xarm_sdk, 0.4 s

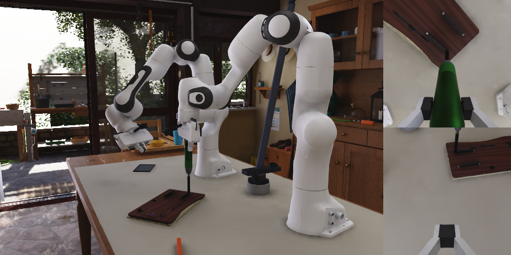R 421 -338 172, -38 66 -65, 87 50 0, 0. L 306 -71 221, 3 -1 -100, -14 -99 0, 33. Camera 863 1145 487, -42 -90 -14, -90 43 -1
right.set_servo_cartesian([420.6, -337.9, 172.4, 180.0, -49.7, 119.8])
right.set_gripper_position(0)
left.set_servo_cartesian([305.9, -71.2, 220.7, 179.8, -1.5, -7.8])
left.set_gripper_position(348)

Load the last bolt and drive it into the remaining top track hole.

left.set_servo_cartesian([305.5, -70.6, 216.1, 179.7, -1.6, -7.8])
left.set_gripper_position(0)
